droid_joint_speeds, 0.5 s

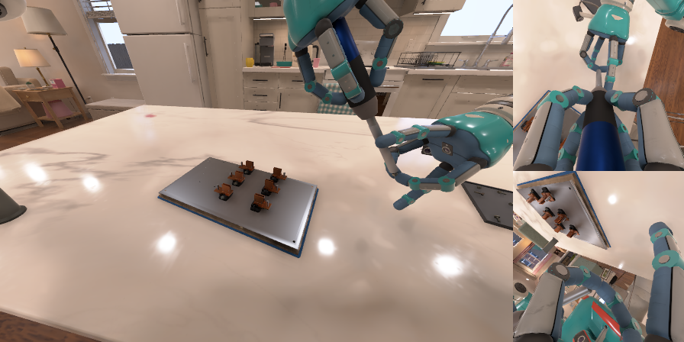R joints 23 37 -13 103 96 -91 -155, 391 -182 108, -17 80 -58, -98 -21 0, 0, tips 0 -5 110, 75 0 122, 0 5 110, -76 0 122. L joints 81 25 -60 92 -84 67 -35, 410 -97 228, -12 -60 -79, -35 -72 60, 23, tips 0 19 122, 18 0 122, 0 -18 122, -19 0 122. Torso joints 411. Base. Camera 166 7 262, 83 7 -56, 8 -100 0

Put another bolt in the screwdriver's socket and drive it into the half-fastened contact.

[0.00, 0.00, 0.00, 0.00, 0.00, 0.00, 0.00, 1.00, 0.000, 0.000, 0.000, 0.000, 0.000, 0.000, 0.000, 0.000, 0.000, 0.000, 0.000, 0.000, 0.00, -0.01, -0.01, 0.00, -0.01, -0.01, 0.01, 0.93, 0.000, 0.000, 0.000, 0.000, 0.000, -0.002, 0.000, 0.000, 0.000, 0.000, 0.000, 0.000, 0.000, 0.000, 0.000, 0.000]
